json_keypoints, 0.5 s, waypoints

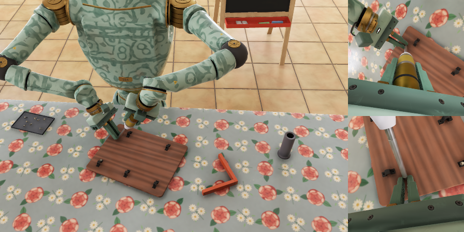R 420 4 26, 25 52 -81, 91 -42 1, 8. L 459 87 158, -20 -45 -87, -5 89 -45, 37. Base. Camera 1279 308 1012, -70 -6 -71, -8 100 -1
{"right": {"points": [390.3, -58.6, 124.0, 407.6, 10.4, 26.3, 433.2, -1.5, 26.5]}, "left": {"points": [483.1, 141.5, 262.2, 457.0, 112.6, 145.2, 460.0, 61.9, 170.9]}, "base": [0.0, 0.0, 0.000]}

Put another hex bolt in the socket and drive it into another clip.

{"right": {"points": [384.5, -72.5, 141.9, 394.9, -0.1, 44.3, 433.8, -19.0, 44.0]}, "left": {"points": [486.8, 142.0, 275.1, 461.5, 109.3, 160.0, 463.9, 67.4, 180.9]}, "base": [0.0, -0.1, 0.000]}
